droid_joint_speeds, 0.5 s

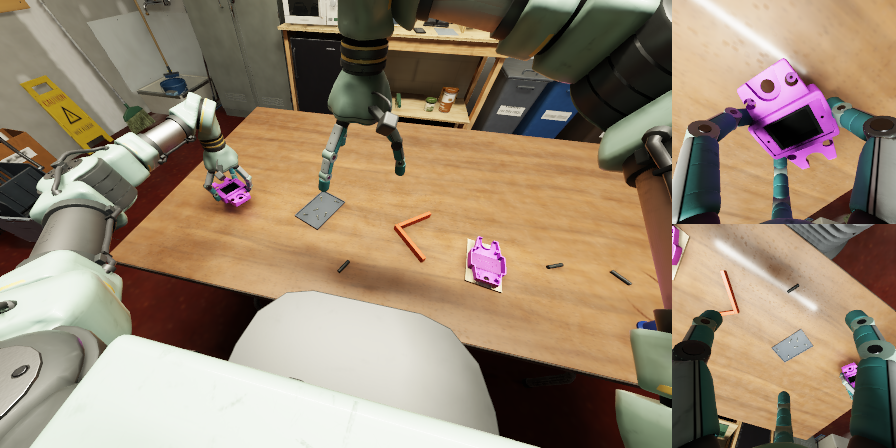R joints 113 4 -86 83 -109 120 131, 449 60 298, -1 0 -100, 0 100 0, 142, tips 0 -82 147, 71 41 147, -71 41 147. L joints 75 51 -71 65 -139 113 125, 567 462 56, 0 0 -100, -88 48 0, 78, tips 0 59 146, 33 -26 146, -33 -25 146. Torso joints 280. Base. Camera 101 19 549, 61 14 -78, 22 -98 0

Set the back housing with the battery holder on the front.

[0.00, 0.00, 0.00, 0.00, 0.00, 0.00, 0.00, 0.00, 0.000, 0.000, 0.000, 0.000, 0.000, 0.000, 0.000, 0.000, 0.000, 0.12, 0.01, -0.05, 0.01, -0.01, 0.11, -0.05, 0.56, -0.002, 0.002, 0.002, 0.000, 0.000, 0.000, 0.000, 0.000, 0.000, 0.000, 0.000, 0.000, 0.000]
